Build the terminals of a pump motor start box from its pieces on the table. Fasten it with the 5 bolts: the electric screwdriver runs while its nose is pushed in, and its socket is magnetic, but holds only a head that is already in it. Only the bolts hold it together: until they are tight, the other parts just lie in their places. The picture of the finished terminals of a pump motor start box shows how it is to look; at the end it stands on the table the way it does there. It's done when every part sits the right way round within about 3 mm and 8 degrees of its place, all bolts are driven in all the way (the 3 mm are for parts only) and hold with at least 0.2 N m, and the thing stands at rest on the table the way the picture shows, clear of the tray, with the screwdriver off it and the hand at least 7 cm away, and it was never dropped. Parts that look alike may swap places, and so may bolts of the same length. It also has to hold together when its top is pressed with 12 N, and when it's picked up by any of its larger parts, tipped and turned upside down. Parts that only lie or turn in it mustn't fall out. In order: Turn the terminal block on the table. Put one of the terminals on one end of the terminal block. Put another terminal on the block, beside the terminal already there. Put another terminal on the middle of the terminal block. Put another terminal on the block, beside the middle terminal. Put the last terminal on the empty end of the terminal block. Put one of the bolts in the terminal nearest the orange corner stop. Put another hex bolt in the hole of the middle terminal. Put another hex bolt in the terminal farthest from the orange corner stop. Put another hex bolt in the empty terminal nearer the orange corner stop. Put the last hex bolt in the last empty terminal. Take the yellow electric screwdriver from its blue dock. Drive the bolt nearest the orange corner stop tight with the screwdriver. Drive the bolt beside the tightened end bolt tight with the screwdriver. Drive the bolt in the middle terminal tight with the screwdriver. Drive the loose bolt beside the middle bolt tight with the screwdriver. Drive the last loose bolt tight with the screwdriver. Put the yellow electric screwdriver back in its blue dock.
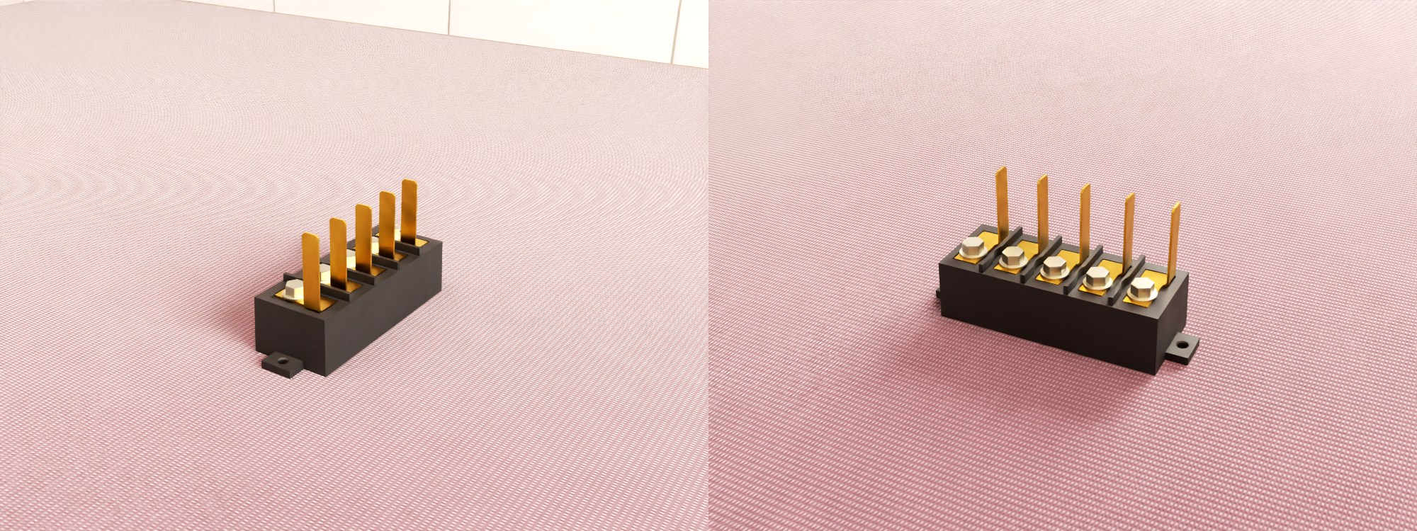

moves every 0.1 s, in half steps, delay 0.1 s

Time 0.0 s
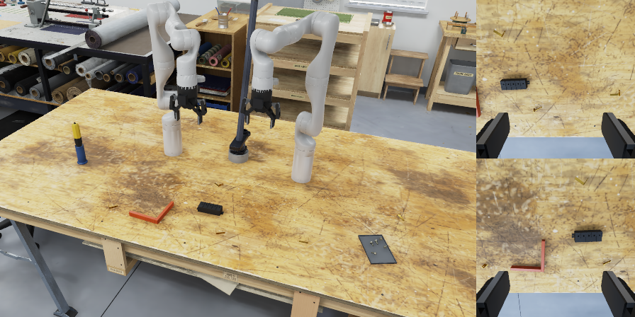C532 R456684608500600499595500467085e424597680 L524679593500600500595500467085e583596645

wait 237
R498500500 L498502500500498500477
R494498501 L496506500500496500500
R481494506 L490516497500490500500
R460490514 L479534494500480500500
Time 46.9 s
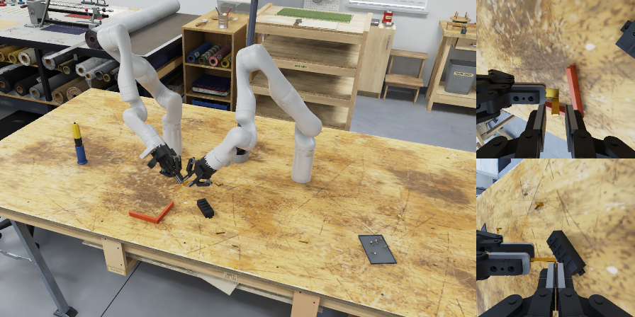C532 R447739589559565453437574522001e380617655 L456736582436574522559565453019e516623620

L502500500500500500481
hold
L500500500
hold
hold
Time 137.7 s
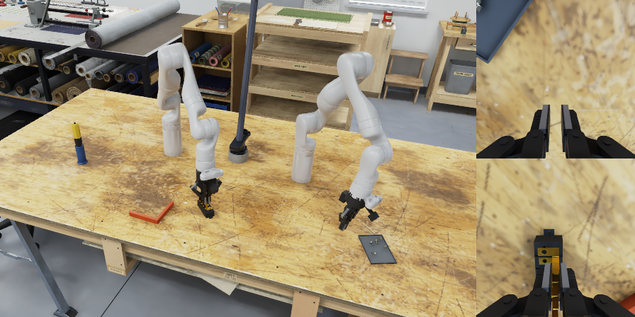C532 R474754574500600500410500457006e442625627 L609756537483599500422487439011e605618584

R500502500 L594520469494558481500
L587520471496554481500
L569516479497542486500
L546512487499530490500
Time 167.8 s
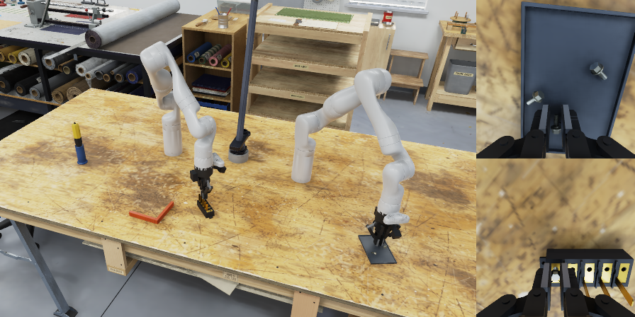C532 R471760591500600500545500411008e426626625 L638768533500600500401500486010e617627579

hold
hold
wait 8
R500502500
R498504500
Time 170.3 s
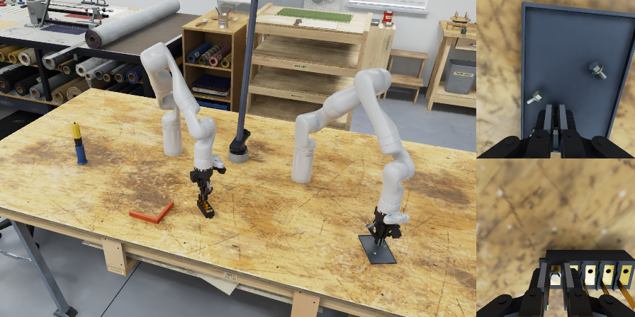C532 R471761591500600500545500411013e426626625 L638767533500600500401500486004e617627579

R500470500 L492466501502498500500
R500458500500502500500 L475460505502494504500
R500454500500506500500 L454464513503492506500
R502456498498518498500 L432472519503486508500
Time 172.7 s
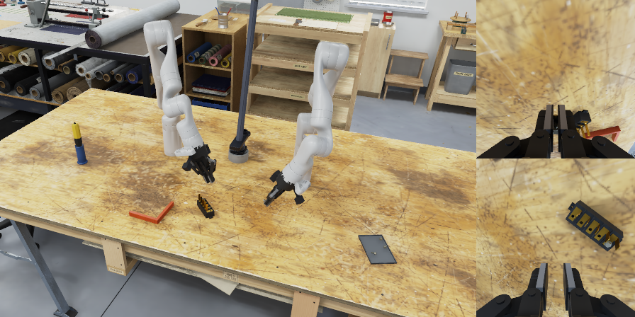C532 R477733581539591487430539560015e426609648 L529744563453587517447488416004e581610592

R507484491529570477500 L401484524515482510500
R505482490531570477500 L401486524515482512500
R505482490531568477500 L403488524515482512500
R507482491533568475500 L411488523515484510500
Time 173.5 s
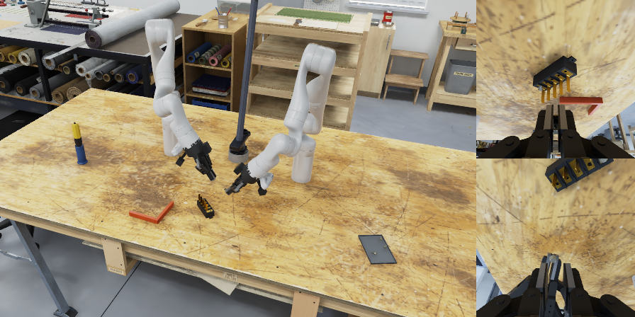C532 R480726577553583481523507597015e427608650 L495739572440577521467500406004e570612590

R519524490513520491500
R525530495507508495500
R519528492
R515520495
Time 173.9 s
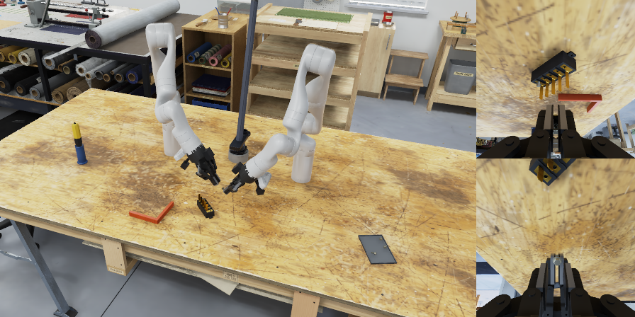C532 R485732575555581482533499594015e428611644 L495739572440577521467500406004e570612589

R507510495
R502504498
hold
hold
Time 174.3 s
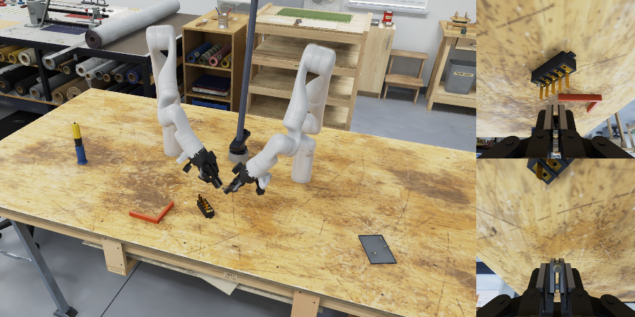C532 R486733575555581481533500595015e429612643 L495739572440577521467500406004e570612589

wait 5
R502502500
R504504500498502500500
R508510501
R510512499
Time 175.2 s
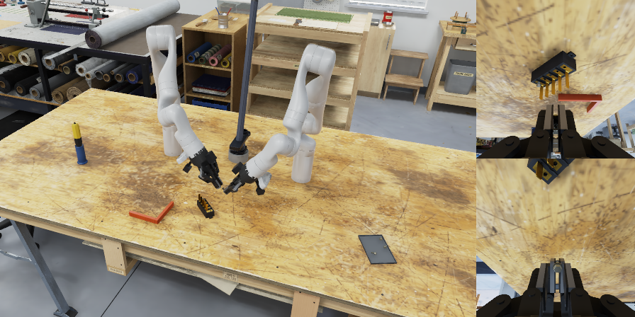C532 R486734575555581480533500594015e429612643 L495739572440577521467500406004e570612589

R508510499500500498500
R506506499
hold
hold
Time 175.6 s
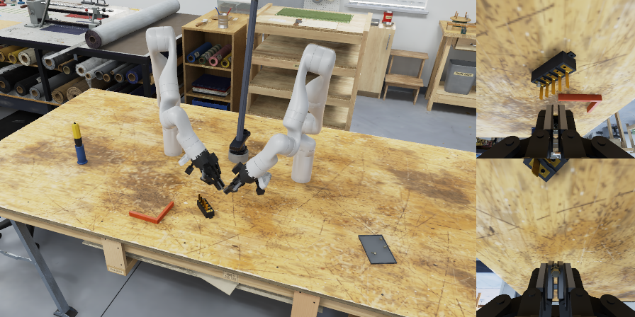C532 R488736574556581480533500594015e429613641 L495739572440577521467500406004e570612589

hold
R500500500500500500495
hold
hold
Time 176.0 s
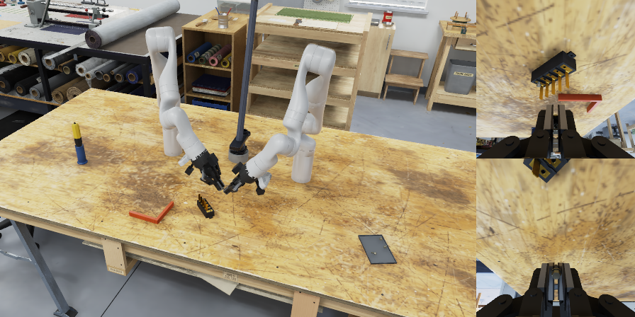C532 R488736574556581480533500594010e429613641 L495739572440577521467500406004e570612589

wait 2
R500502500
R502502498
hold
R502502498
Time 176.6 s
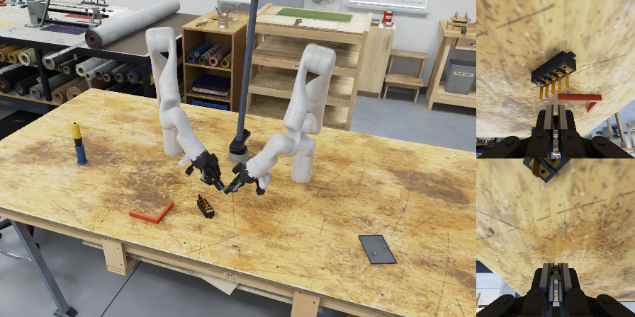C532 R488736574556581480533500594010e429613641 L495739572440577521467500406004e570612589

R502502500498500500490
hold
R500500500
hold
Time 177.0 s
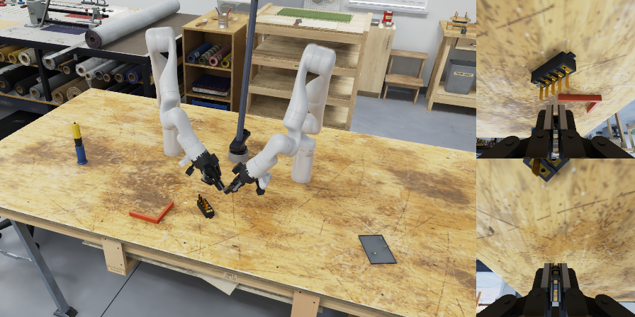C532 R488736574556580480533501594008e429613641 L495739572440577521467500406004e570612589

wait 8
L498500500500500500514
L498500500500500500505
hold
hold
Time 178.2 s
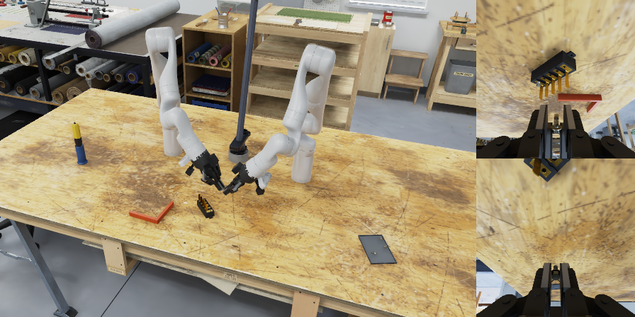C532 R488736574556580480533501594008e429613641 L494739572440577521467500406012e570612589

hold
L502500498
L504496498
L511488495
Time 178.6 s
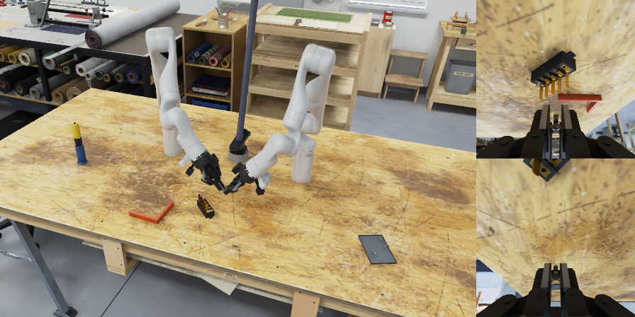C532 R488736574556580480533501594008e429613641 L495739572440577521467500406011e570612589

L519476494
R498500500496492504500 L529470489
R498502502491484507500 L539468488500500498500
R496504504482468514500 L556476482496502496500
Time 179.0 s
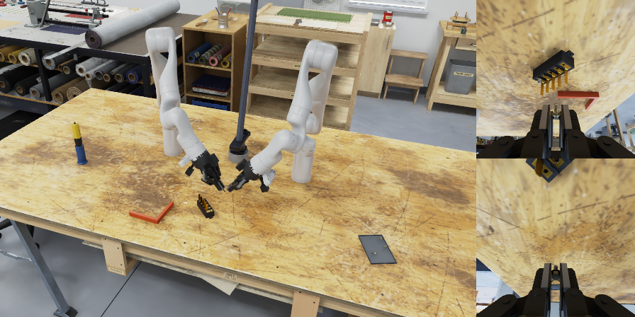C532 R488737574555581480528505596008e429613641 L501733570440577521467500406011e573609594

R495506506472454519500 L569490477495502493500
R492508503467442523500 L581506470495504491500
R491508505467436525500 L586516467495506487505
R489510505467434527500 L590522465493506485500
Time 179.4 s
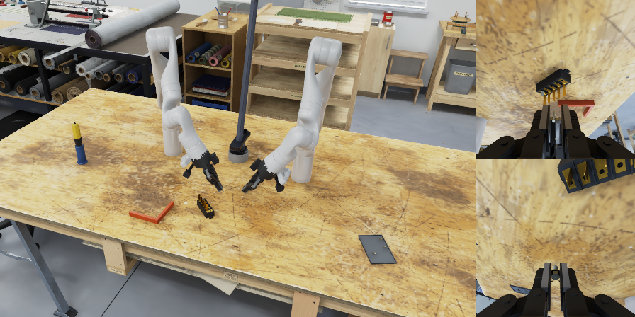C532 R486738575549585483486527595008e429613641 L517733564446582519465498406011e578607597

R493510507467432527500 L592524467491506487500
R493508507467430525500 L594526467491506487500
R491508505471430523500 L594526464493506485500
R489510505473430523500 L594526464493506485500e522508484
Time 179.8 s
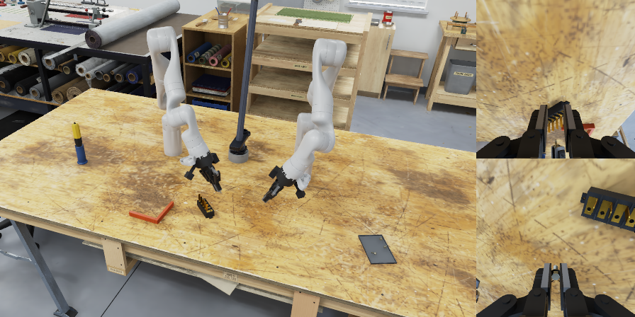C532 R484740576541590485436540566008e430613641 L537738557454588516460496408016e581608595

R491510505473430523500 L598526464493506485500
R493508505476428522500 L598528466493506485500
R491508505478428522500 L596528464491506485500
R489510505480426522500 L594528466491504485500
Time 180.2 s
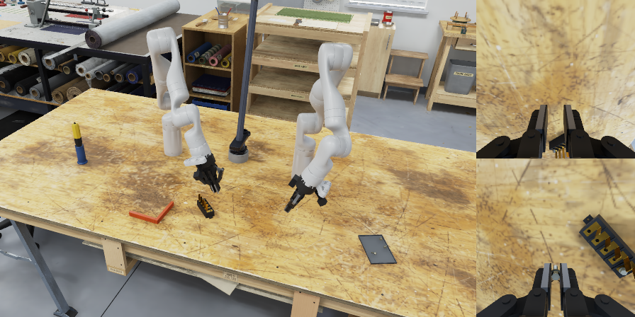C532 R483742577533594488407534516008e430614639 L558744549464592513456495410016e586611591

R491510507482426520500 L594524464493504485500
R489508505482426520500 L594524464493506485500
R489510507484426518500 L596522464493506485500
R489510507486424519500 L596524466493506485500
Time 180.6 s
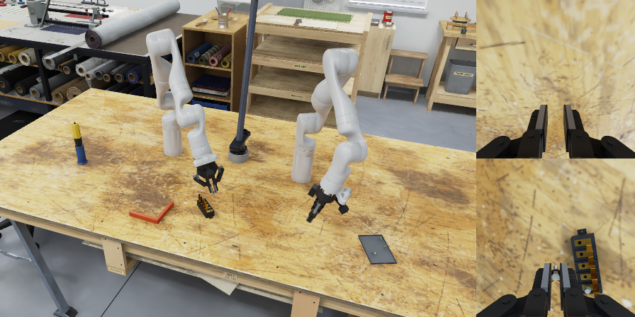C532 R481744579524597491410519460008e429616637 L578749541474596509452495412016e590614586

R489508505488424517500 L596526466493506485500
R489508505488424517500 L594526466493506485500
R489510507490426517500 L592526465493506485500
R491508505492428515500 L590526465493506485500
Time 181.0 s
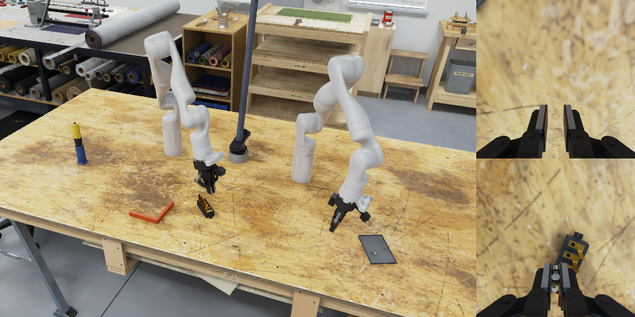C532 R478746580516599494445504417008e428618634 L598754534484599506448496415016e594618581

R491506505494426516500 L590524467493506485500
R491508505497426514500 L588522467493506487500
R493508505499428514500 L586520467495506487500
R492508503499430514500 L578518470495504487500
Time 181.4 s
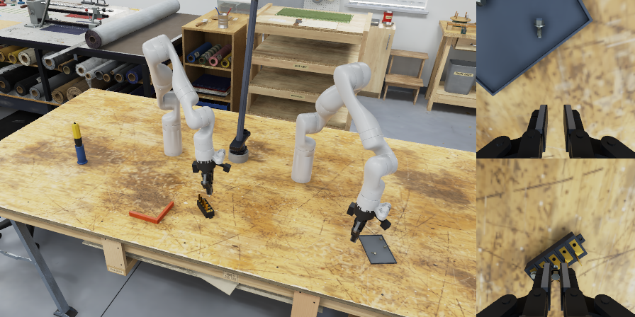C532 R477747581508600497496497400008e427621630 L617759527494600502444498418016e599624576

R491512505501432512500 L567514475495504489500
R493516505501438510500 L550510481497504492500
R493524505501454508500 L529506489
R498530504502472504500 L513504495
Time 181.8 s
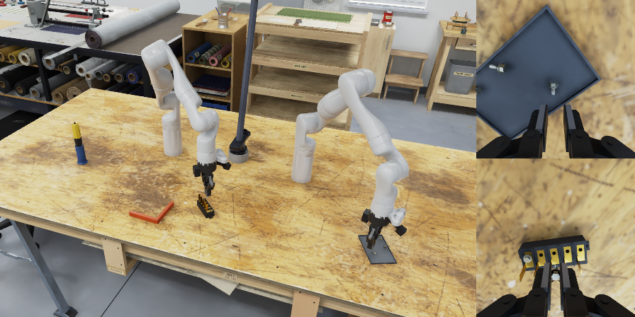C532 R475751582501600499540499408008e427625626 L628762522499600500441500419016e602627573

R500536502502486502500
R500532500
R500522500
R498512500
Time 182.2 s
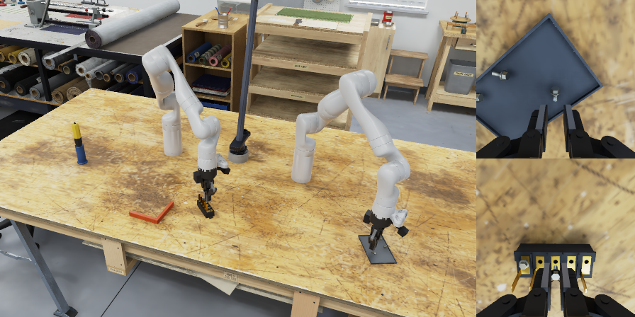C532 R475757583500600500545500411008e428628622 L628762522500600500442500419016e602628572

hold
R498502500
hold
hold
hold
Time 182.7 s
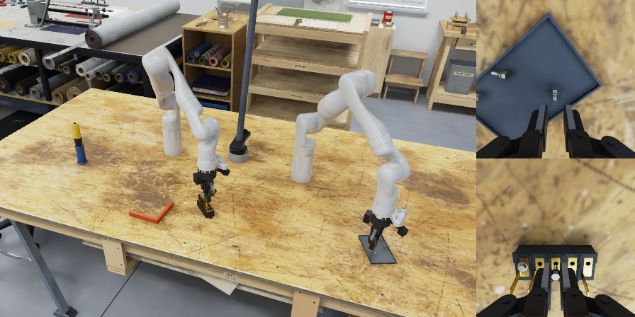C532 R475758583500600500545500411008e428629622 L628762522500600500441500419016e602627573

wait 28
L502502498
L506504497
L513512495
L515518491500502498500
L511522491
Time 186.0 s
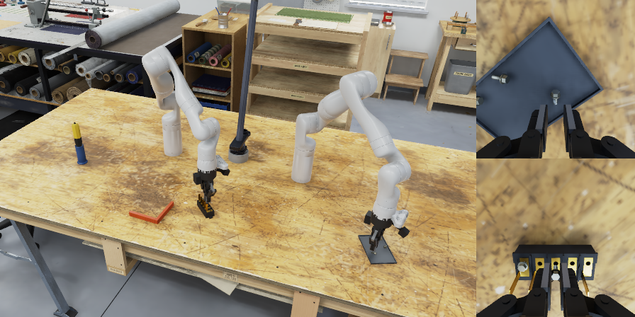C532 R475758583500600500545500411008e428629622 L630763521500600500441500419016e604630571

L505520492
L502516498
L500510502
hold
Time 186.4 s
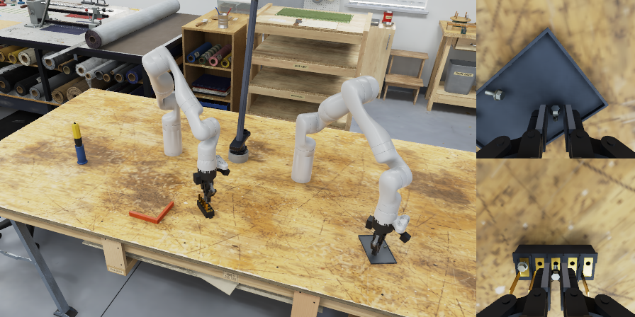C532 R475758583500600500545500411008e428629622 L631767520500600501441501419016e604632569

L500500500
hold
L500500500500500500493
hold
hold
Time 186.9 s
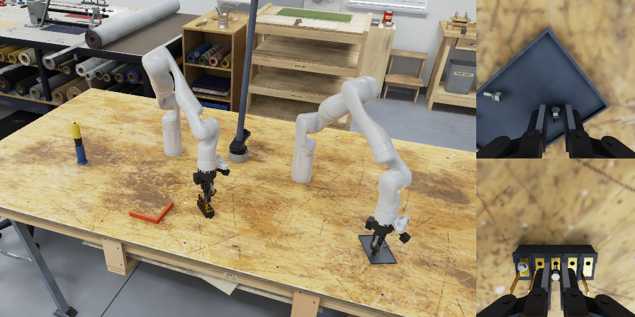C532 R475758583500600500545500411008e428629622 L631768520500600500441501419011e604632569

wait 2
L500498500500500500497
L502498500
L508498499
L510500497
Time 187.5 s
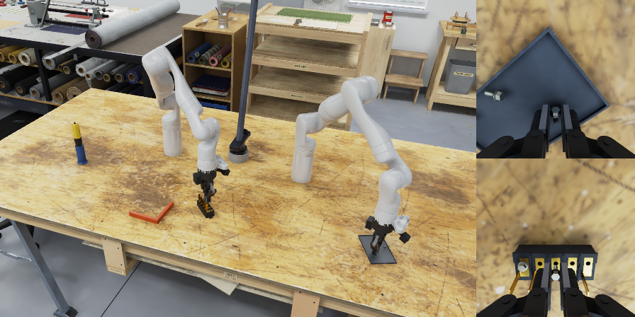C532 R475758583500600500545500411008e428629622 L632767520500600500441500419011e605632569

L508502499
hold
L502502498
L500502498500500500504
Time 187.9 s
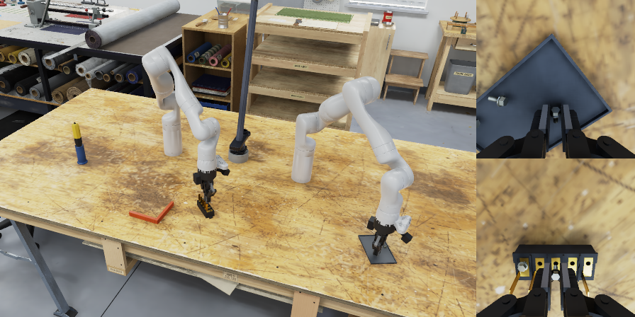C532 R475758583500600500545500411008e428629622 L633767520500600500441501419011e605632569

hold
hold
hold
L500498500
